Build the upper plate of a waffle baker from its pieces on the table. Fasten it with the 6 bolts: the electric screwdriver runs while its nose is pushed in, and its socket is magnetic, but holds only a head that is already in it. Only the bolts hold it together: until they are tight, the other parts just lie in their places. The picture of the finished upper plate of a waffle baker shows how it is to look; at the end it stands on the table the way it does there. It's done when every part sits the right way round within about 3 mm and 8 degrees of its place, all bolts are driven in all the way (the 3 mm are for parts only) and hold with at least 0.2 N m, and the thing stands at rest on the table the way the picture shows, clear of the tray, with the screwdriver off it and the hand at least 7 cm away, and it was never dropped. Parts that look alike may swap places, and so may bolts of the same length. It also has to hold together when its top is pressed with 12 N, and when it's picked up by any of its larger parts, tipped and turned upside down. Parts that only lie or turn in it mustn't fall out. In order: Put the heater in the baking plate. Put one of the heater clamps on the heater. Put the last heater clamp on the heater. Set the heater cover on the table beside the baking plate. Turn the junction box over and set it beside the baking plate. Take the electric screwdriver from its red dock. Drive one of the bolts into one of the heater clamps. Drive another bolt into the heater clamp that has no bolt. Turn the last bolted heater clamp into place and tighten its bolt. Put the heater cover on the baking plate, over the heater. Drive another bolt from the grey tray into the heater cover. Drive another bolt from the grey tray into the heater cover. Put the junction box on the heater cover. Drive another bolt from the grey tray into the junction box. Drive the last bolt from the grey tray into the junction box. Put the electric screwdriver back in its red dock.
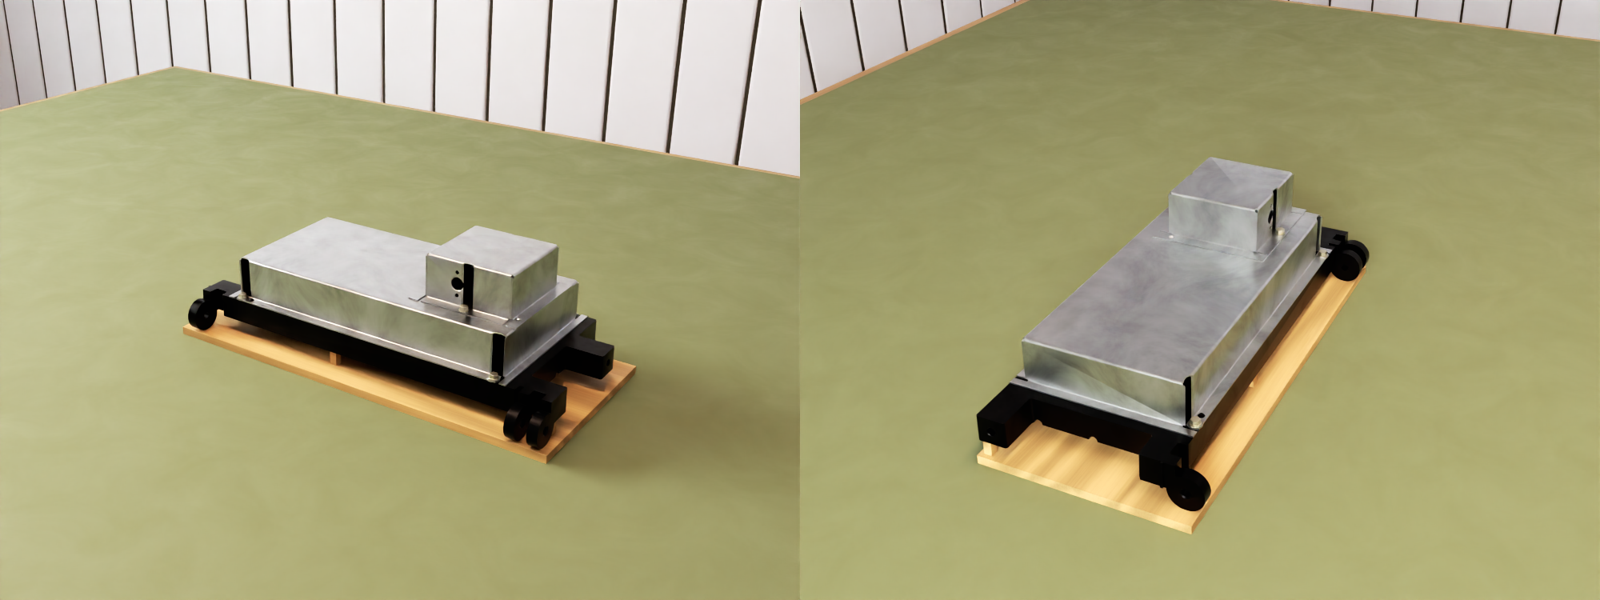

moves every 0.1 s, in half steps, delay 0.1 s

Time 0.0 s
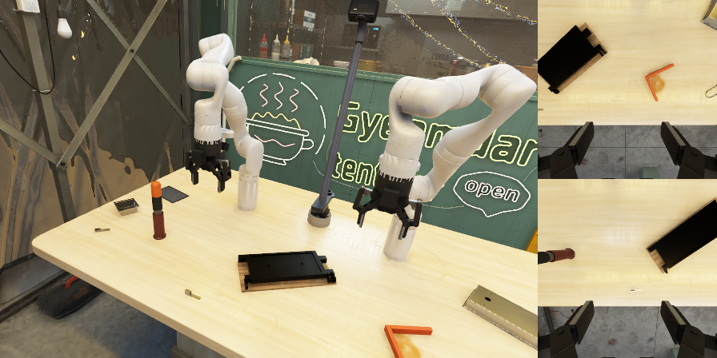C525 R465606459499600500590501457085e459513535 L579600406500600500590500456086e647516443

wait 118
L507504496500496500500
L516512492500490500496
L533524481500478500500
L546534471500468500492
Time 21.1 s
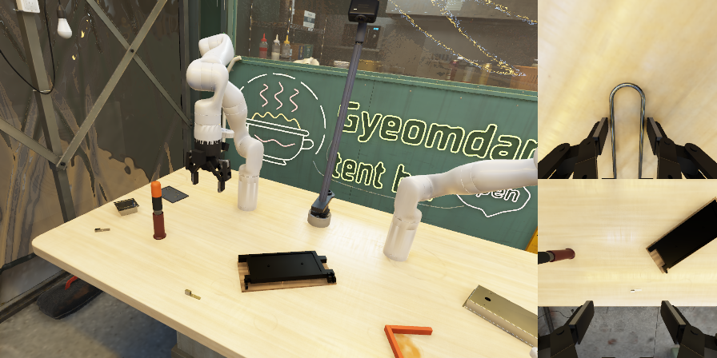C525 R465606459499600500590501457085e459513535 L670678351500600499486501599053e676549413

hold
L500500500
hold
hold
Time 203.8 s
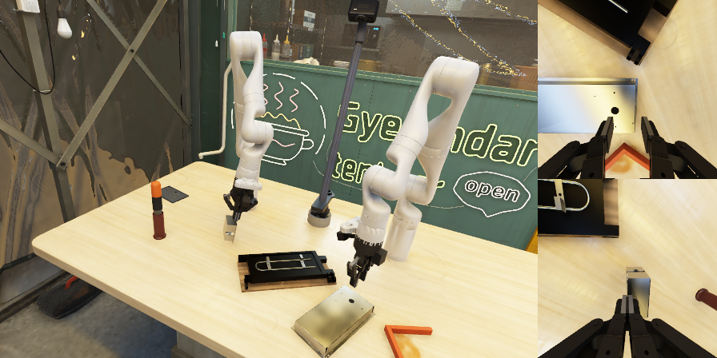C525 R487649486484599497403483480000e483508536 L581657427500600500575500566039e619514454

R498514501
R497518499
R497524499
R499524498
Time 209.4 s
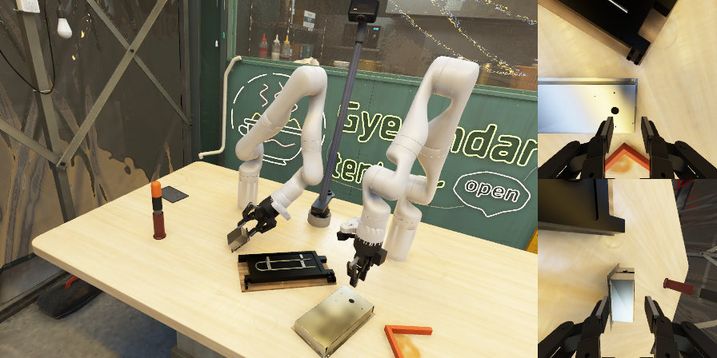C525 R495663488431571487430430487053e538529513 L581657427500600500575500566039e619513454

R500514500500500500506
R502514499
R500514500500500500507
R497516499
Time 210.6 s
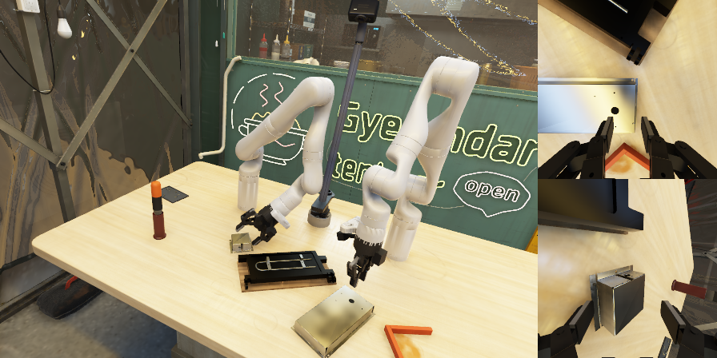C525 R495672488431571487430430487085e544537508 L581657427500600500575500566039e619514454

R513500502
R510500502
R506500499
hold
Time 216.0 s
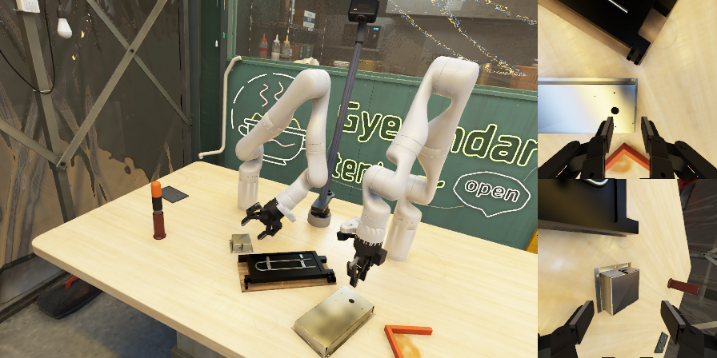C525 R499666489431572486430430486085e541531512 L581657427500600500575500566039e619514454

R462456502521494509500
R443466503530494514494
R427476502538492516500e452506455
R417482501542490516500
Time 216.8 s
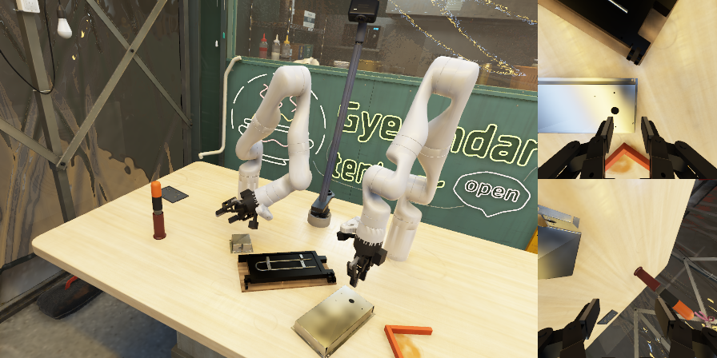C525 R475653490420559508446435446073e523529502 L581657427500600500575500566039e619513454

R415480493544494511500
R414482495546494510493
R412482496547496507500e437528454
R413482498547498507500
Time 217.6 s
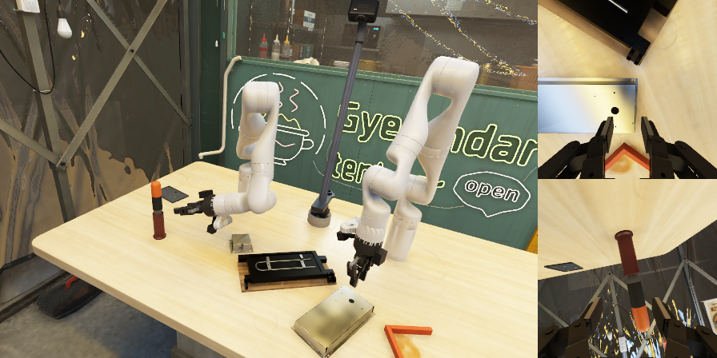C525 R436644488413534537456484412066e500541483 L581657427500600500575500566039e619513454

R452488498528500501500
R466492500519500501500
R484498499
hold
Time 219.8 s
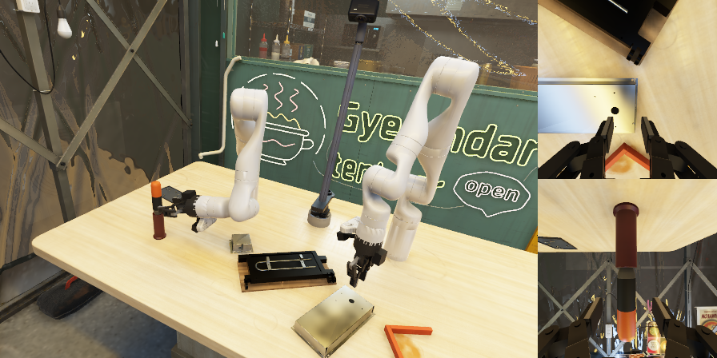C525 R424643490413526543456500410066e492546479 L581657427500600500575500566039e619514454

R462512522
R463510520
R467510515
R473508512
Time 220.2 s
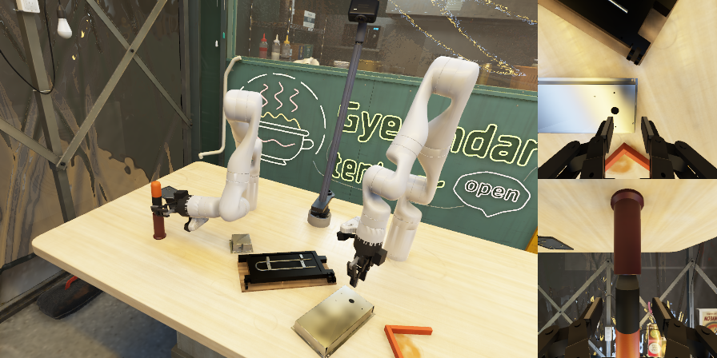C525 R416646494413526543456500410066e487547478 L581657427500600500575500566039e620513454

R479504511
R486504507500500500500
R489502506
hold
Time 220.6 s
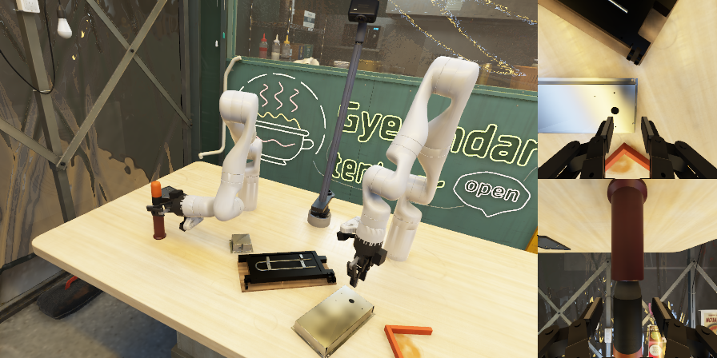C525 R412647496413526543456500410066e485548478 L581657427500600500575500566039e619513454

R498500501
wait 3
R500500500500500500460
R500500500500500500460
R500500500500500500460
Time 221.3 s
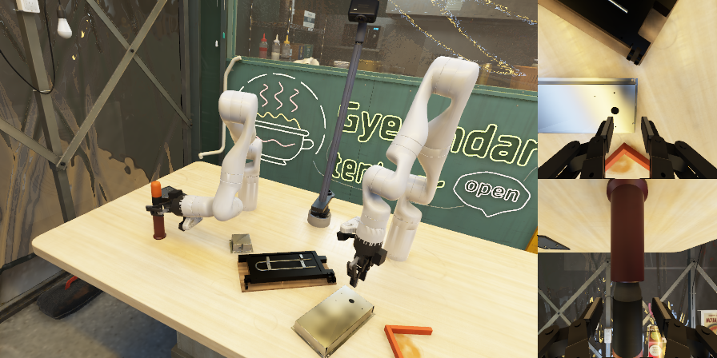C525 R411647496413526543456500410066e484548477 L581657427500600500575500566039e619514454

R500500500500500500460
R500500500500500500465
hold
hold
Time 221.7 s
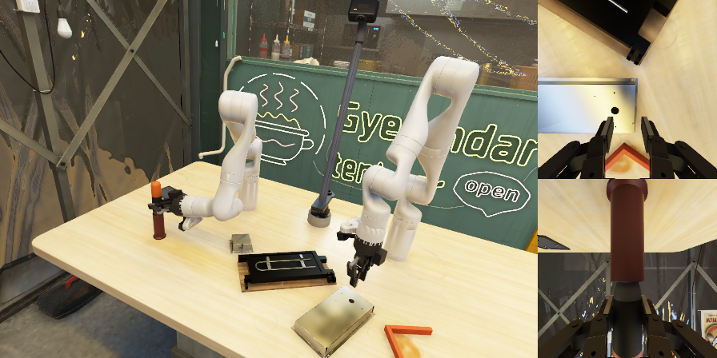C525 R411647496413526543456500410034e484548477 L581657427500600500575500566039e619514454

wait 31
R500496500 L495492503500498500500
R502492499 L488480507500496500505
R500476500 L474464511500492500500
R500460500 L464450517500488500509
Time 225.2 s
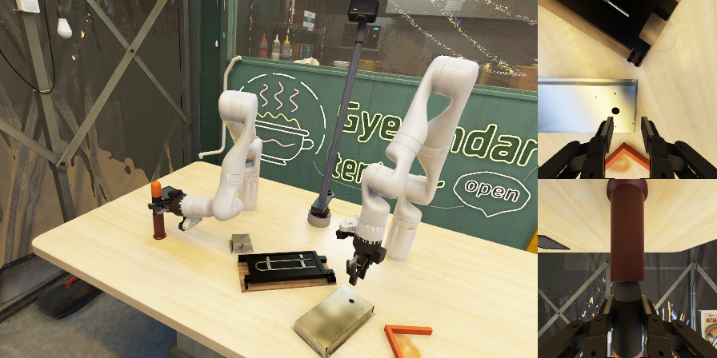C525 R411647496413526543456500410034e484548478 L581655428500600500575500566039e620513455

R500442500 L453432522500484500500
R500432500 L448420525500482500505
R502420499 L444414527500482500500
R502414499 L442414528502482499505
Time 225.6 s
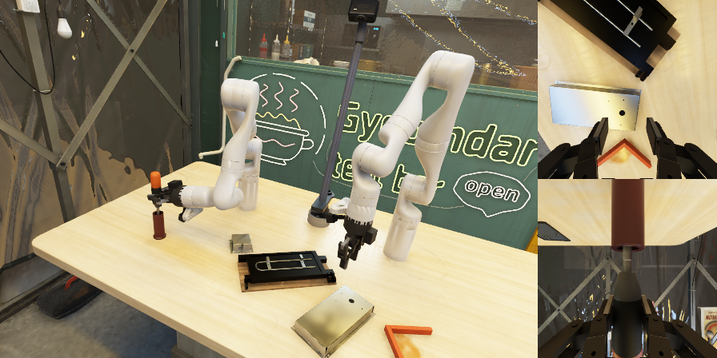C525 R412636496413526543456500410034e485539485 L571641432499600500567501574052e622510464

R507418496495504498500 L440414527502480499500
R517432493488508495500 L438414528502480499504
R529452487478514493500 L439412530500480500500
R543470482469520489500 L440412532500482500500
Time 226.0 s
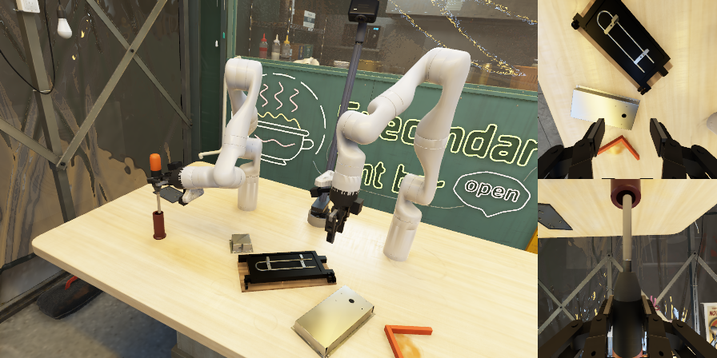C525 R413621496414528543455498411034e486526499 L560625437499600500557500582061e622508470

R556486477460526485500 L437414531502482499500
R567496476457530482500 L436414525502480499506
R572504474457534482500 L438414524501480497500
R572506474458538481500 L440412527500480500500
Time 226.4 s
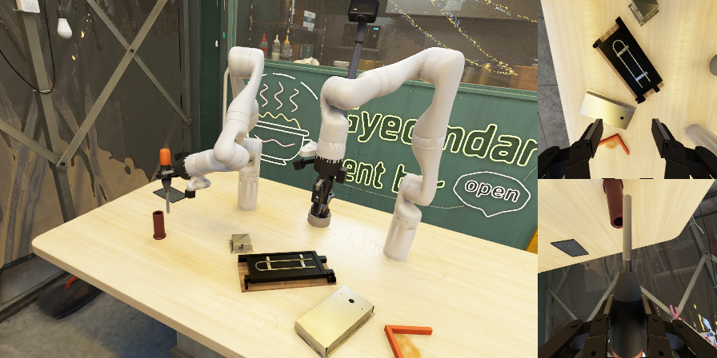C525 R423616492425547547441483421034e486519509 L547606443499600500545500589066e619508472

R572504474460542480500 L445422529500482500500
R571504472462544479500 L454434524502484499500
R570504470462546479500 L464450517502488499500
R570504470466548479500 L472464510500492500500
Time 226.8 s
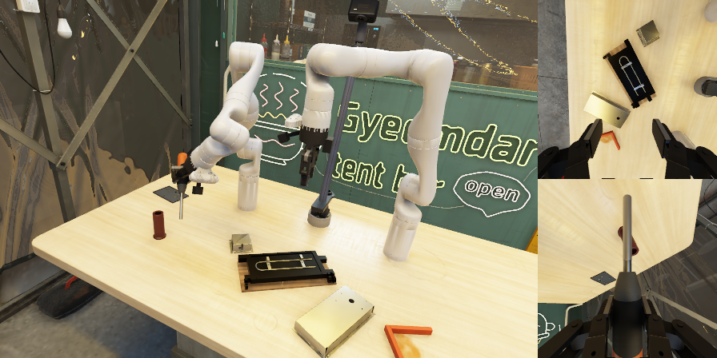C525 R438616486446570547419472448034e486516515 L536588449499600500532501595067e612510472

R570502470470548477500 L482480505
R571502472473550478500
R569502473475552477500
R572502474478554475500
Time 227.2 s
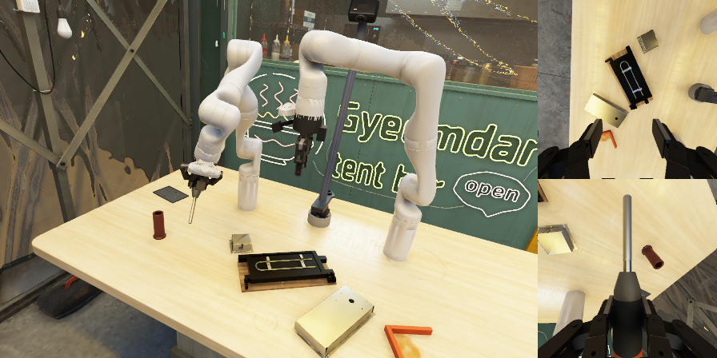C525 R455617479476588542403479489034e484515518 L531582451499600500527500596067e608512471

R571502472483554475500
R571502472484554474500
R571502472488554473500
R570500474491556471500
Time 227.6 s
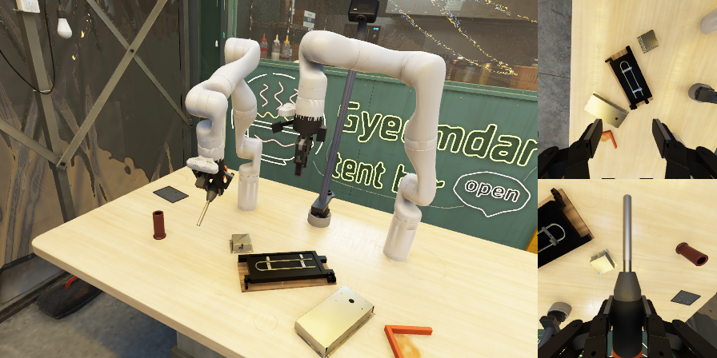C525 R468617474502594534403494524034e482514520 L531582450499600500528500596067e608512471

R572500474496556471500
R571498472498554470500
R571496472499552469500
R571496472503552467500
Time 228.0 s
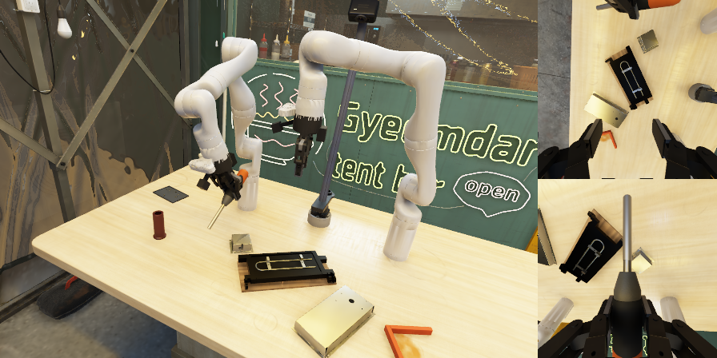C525 R483617468532592522420514559034e479513521 L531582450499600500528500596067e608512471

R573498471506552463500
R571500472509550461500
R569502473512548462500
R567500472514546461500
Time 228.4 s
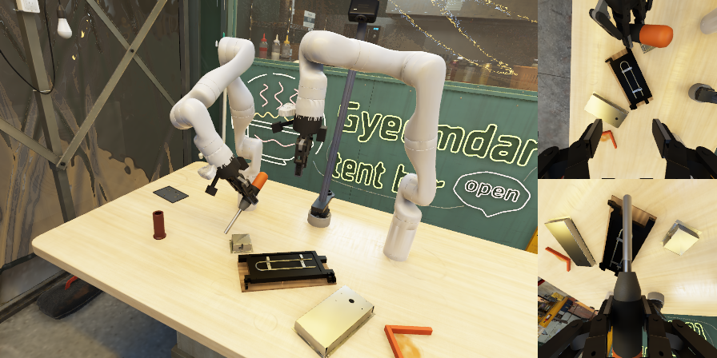C525 R498617463558581508452527583034e476514521 L531582450499600500528500596067e608512471

R568500471516544458500
R568500471518542457500
R571500472520540456500
R569498473521538455500
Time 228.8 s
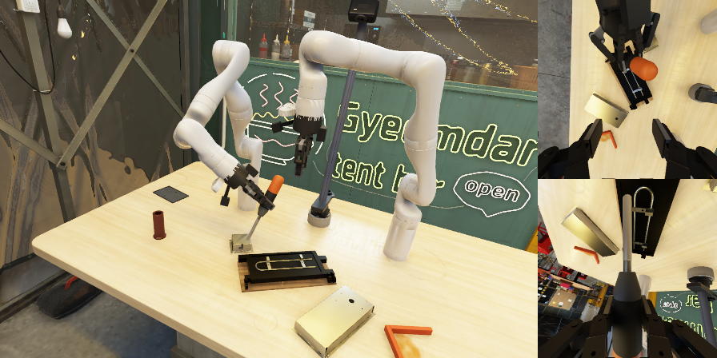C525 R513617457579561493488526596034e472517517 L531582450499600500528500596067e608512471

R563500474521532458500
R556500477520528460500
R543502482516522467500
R530502489512514476500
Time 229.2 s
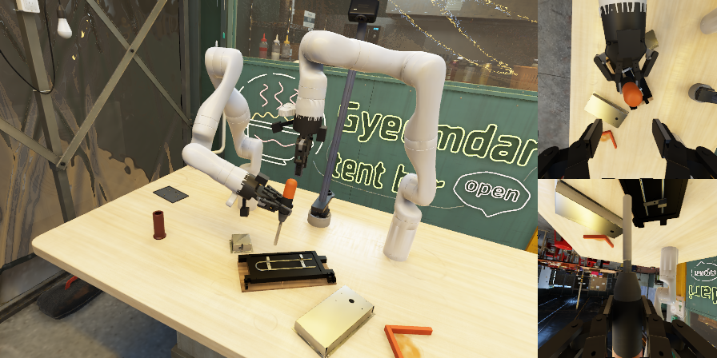C525 R527616451591537480518511598034e468522509 L531582450499600500528500596067e608512471

R515502494507508487500
R506500499
hold
hold
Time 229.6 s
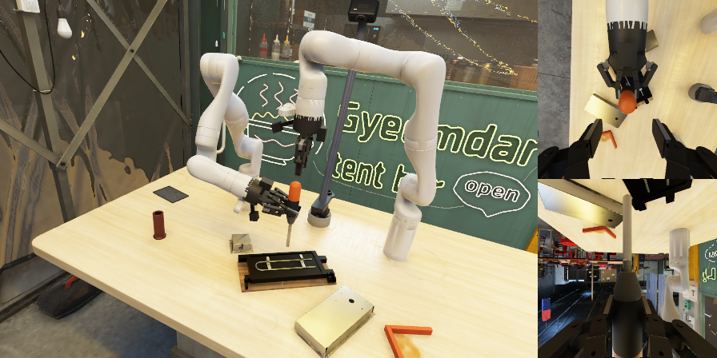C525 R532617449593525473528501596034e466525505 L531582450499600500528500596067e608512471

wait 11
L498506501
L496516502
L494528501
L494536501
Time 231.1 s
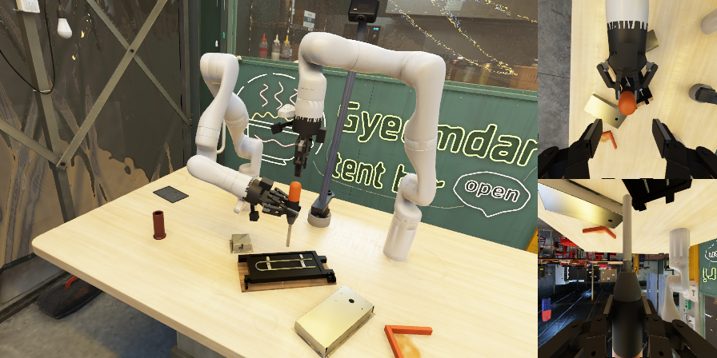C525 R532617449593525473528501596034e466525505 L530583451499600500528500596067e608512471

L493544499
L495550498
L497552499
L500548500
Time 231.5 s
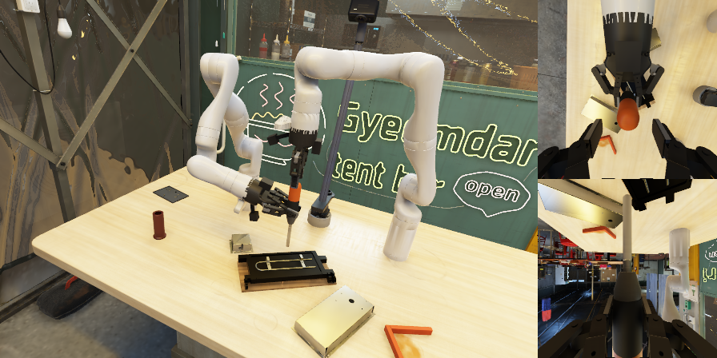C525 R532617449593525473528501596034e466525505 L529592450500600500528500596067e606512470

L500542500500500500500
L500538500
L500532500
L500522500
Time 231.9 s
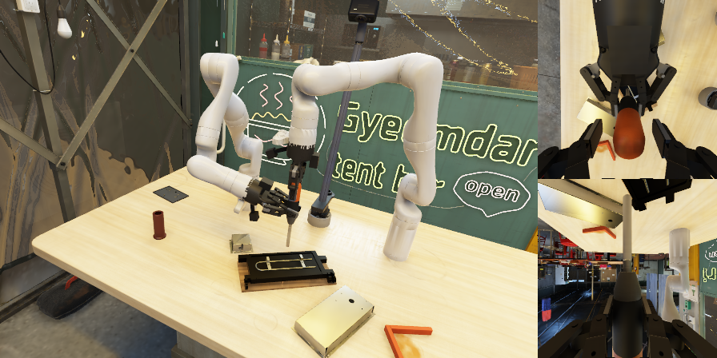C525 R532617449593525473528501596034e466525505 L529602450500600500528500596067e605513470

L501514502
L501508502
L501504502
hold
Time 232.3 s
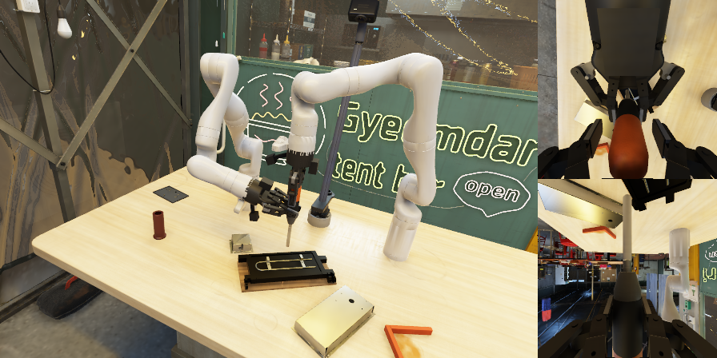C525 R532617449593525473528501596034e466525505 L529606451500600500528500596067e605513469

hold
hold
hold
L500500500500500500460
L500500500500500500460
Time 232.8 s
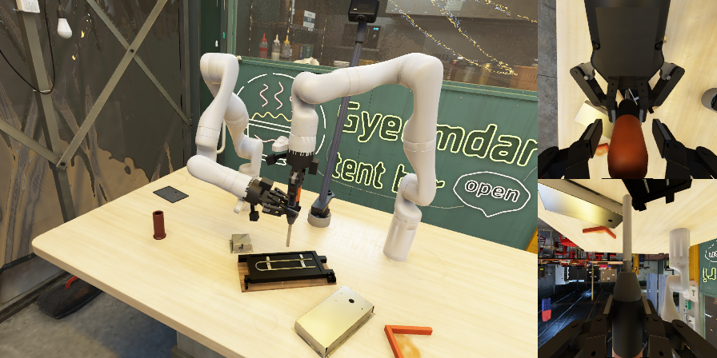C525 R532617449593525473528501596034e466525505 L529606451500600500528500596067e606513470

L500500500500500500460
L500500500500500500460
L499500498500500500490
L499500498500500500490
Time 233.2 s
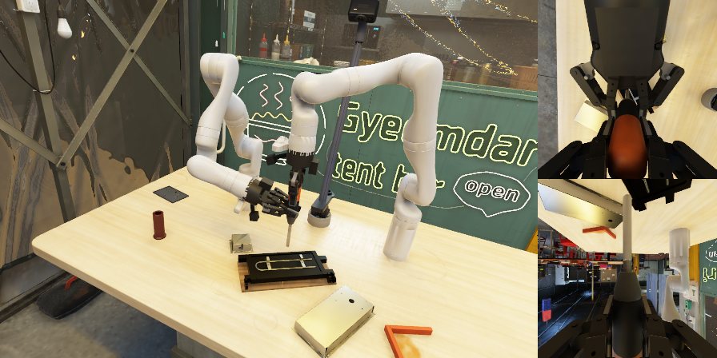C525 R532617449593526473528500596034e466525505 L529606451500600500528500596035e605513470

L500500500500500500490
L500500500
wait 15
R500500500500500500532
hold
hold
hold
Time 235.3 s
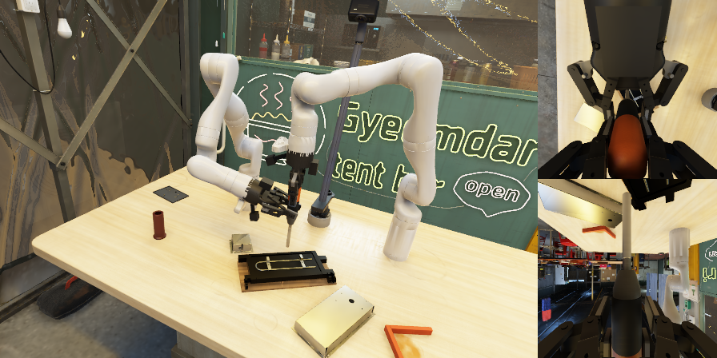C525 R532617449593525473527500596059e466525505 L529606451500600500528500596035e605513469

hold
hold
hold
R494498501
R484496504
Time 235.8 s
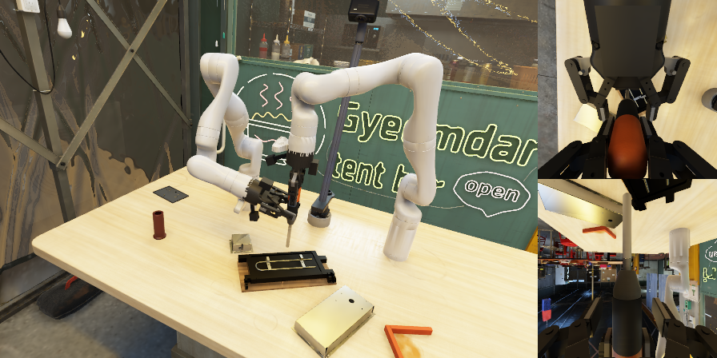C525 R532617449593525473528500596066e466525505 L529606451500600500528500596035e605513469

R472492508
R467490510
R459488512
R453488513
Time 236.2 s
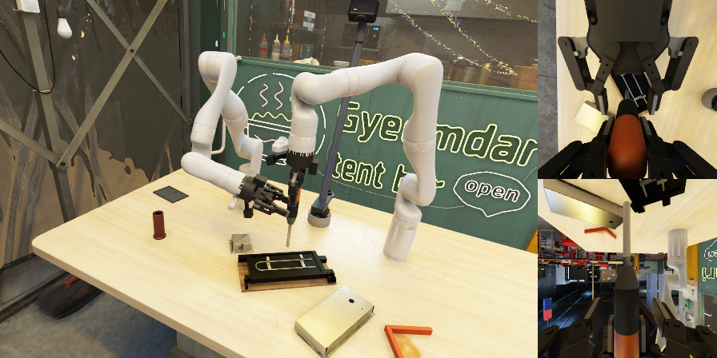C525 R526615451593526473528500596066e464524507 L529606451500600500528500596035e605513469

R455488513
R463490511
R472494508
R482496505
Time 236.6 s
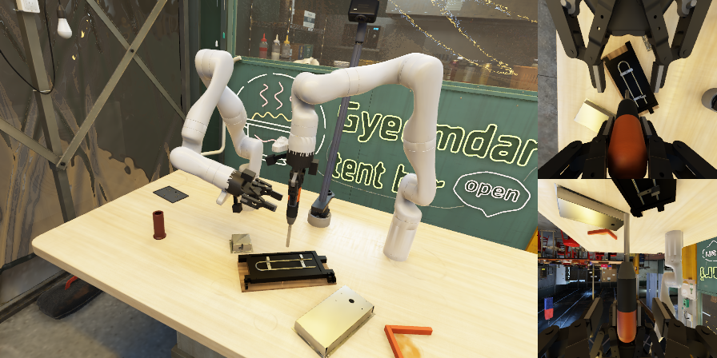C525 R518613453593526473528500596066e461523511 L529606451500600500528500596035e605513469

R493498504
hold
hold
hold
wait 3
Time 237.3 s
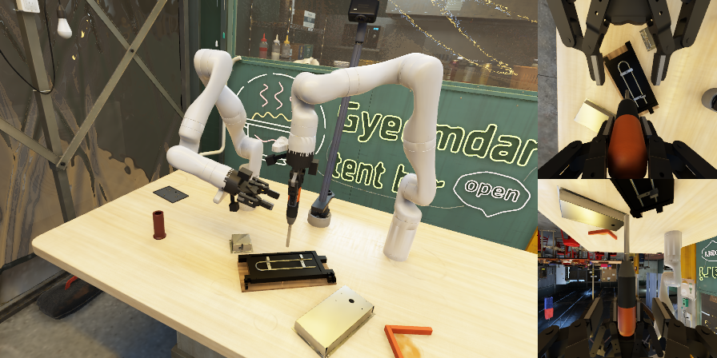C525 R516612454593526473528500596066e460523511 L529606451500600500528500596035e605513469

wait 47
R498502501
R491504509503500501500
R482510521507502505495
R467516536510502511500
R451522548512502514491
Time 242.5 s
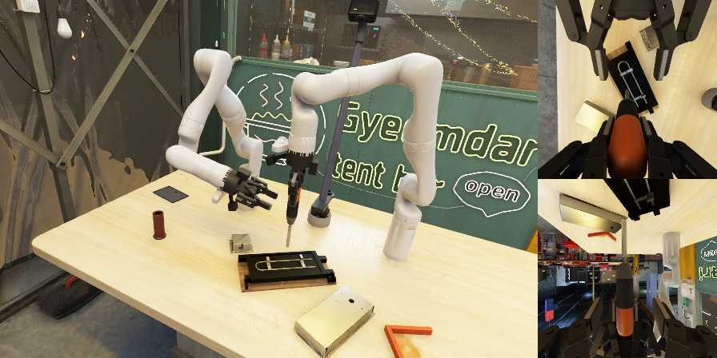C525 R514613456592527473528499596065e460523512 L529606451500600500528500596035e605513469

R435526561516504517500
R429528571519506519494
R426530575520506521500
R425532578521506523495
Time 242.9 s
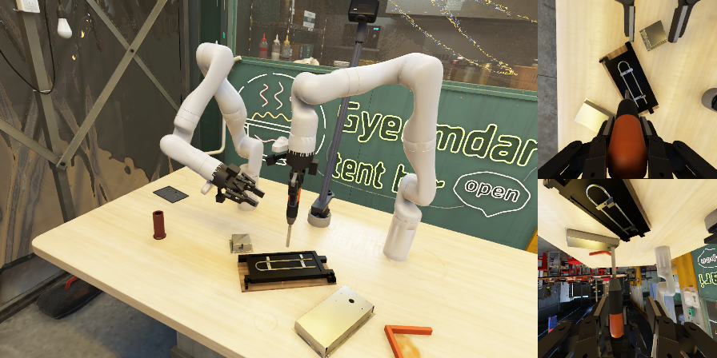C525 R503618466589538474531493595051e460519520 L529606451500600500528500596035e605513469

R426534579521506523500
R427534581520506521495
R430534582520508521500
R427532581520508521494
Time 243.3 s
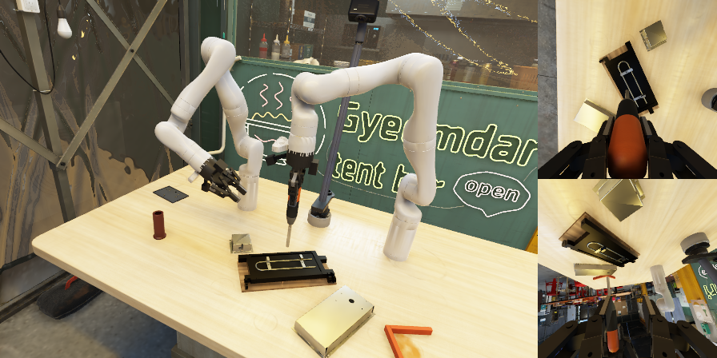C525 R486626485579557476539484591042e461515528 L529606451500600500528500596035e605513469

R428530578521508523500
R425532576519508524495
R423530577518510522500
R421530578518510522494
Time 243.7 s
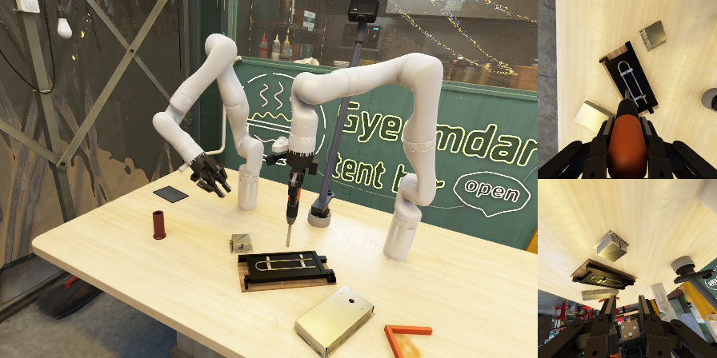C525 R470632501567571479548479585032e462512535 L529606451500600500528500596035e605513469

R421532578517510525500
R420534576517512525495
R421534578517512523500
R424532578517512523500
